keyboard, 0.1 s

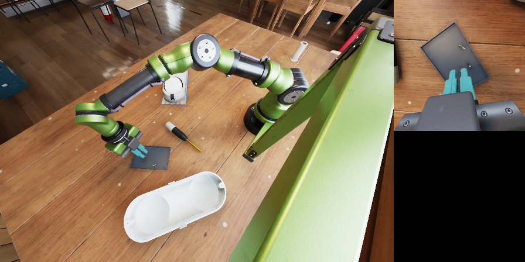R -209 475 163, 20 97 -10, -45 0 -90, 9. Camera 527, 0 88 47, 100 0 0

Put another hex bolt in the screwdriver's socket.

> f2
